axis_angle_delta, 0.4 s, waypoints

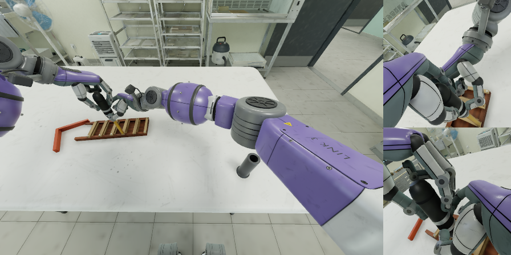R 527 311 900, -42 77 -48, 88 47 -1, 14, tips 19 26 107, 21 66 108, 6 45 63, -10 43 56. L 532 306 951, 1 -6 -100, -78 63 -4, 22, tips 15 -24 125, 24 -62 125, 7 -61 125, -10 -43 56. Base. Head 0 50. Camera 183 0 1236, 64 0 -77, 0 -100 0

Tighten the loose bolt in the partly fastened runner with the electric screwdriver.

right position: -0.1 0.3 -0.8; rotation: -0.47 -0.87 0.12 0.9; gripper: 0.0; thumb: 0.1 1.9 -0.9; index: 0.0 -2.0 -1.2; middle: 0.0 -0.1 0.1; ring: 0.0 -0.1 0.0
left position: 0.1 -0.1 -0.7; rotation: -0.67 -0.08 -0.74 0.1; gripper: 0.7; thumb: 0.1 -2.3 -0.7; index: -0.1 0.8 -0.3; middle: -0.1 1.1 -0.5; ring: 0.0 0.0 0.0
base: 0.0 0.0 0.0
